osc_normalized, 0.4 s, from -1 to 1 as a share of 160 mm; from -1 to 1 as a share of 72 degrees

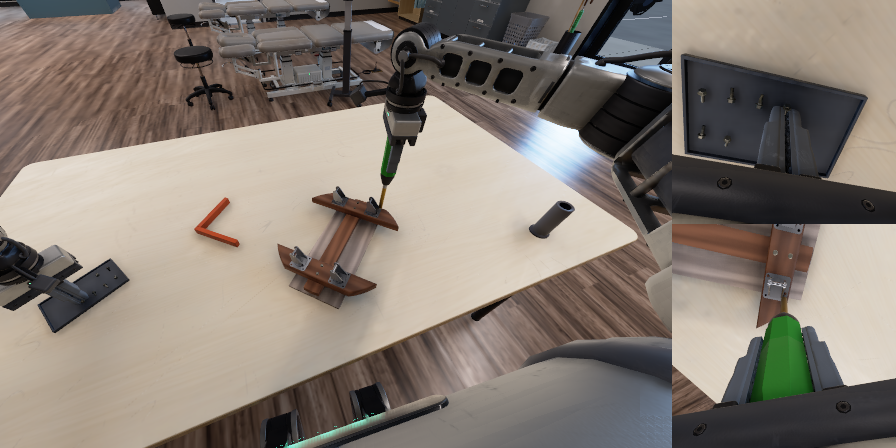R 519 -255 199, 1 1 -100, 97 -26 0, 33. L 469 472 15, 0 0 -100, -62 78 0, 2. Base. Head -15 50. Camera 114 -20 521, 62 -17 -77, -26 -97 0

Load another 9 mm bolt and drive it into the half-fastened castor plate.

[-0.005, 0.000, -0.055, 0.000, 0.000, 0.000, 0.57, -0.005, -0.012, 0.184, -0.005, 0.005, 0.003, 1.00, 0.000, 0.000, 0.000, 0.000, 0.000]
